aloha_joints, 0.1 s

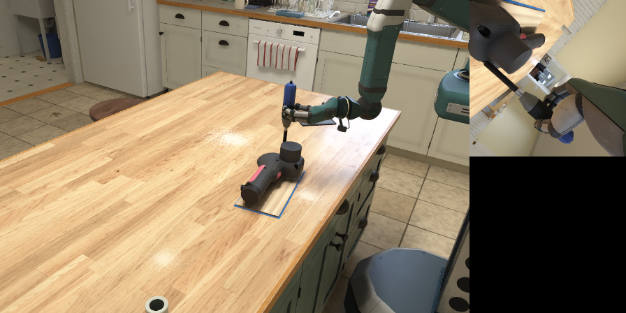R joints -39 55 125 -91 -91, 521 331 211, 100 4 1, -4 100 -1, 26, tips 16 25 124, 24 66 125, 7 66 125. Torso joints 698. Base. Camera 78 1395 653, 45 -76 -47, -85 -52 4
[-0.683, 0.967, 2.190, -1.585, -1.587, 0.27, 0.016, 0.025, 0.124, 0.024, 0.066, 0.125, 0.007, 0.066, 0.125, 0.698, 0.000, 0.000, 0.000]

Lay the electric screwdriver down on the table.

[-0.646, 0.844, 2.196, -1.402, -1.530, 0.12, 0.019, 0.057, 0.112, 0.021, 0.050, 0.120, 0.006, 0.053, 0.119, 0.698, 0.000, 0.000, 0.000]
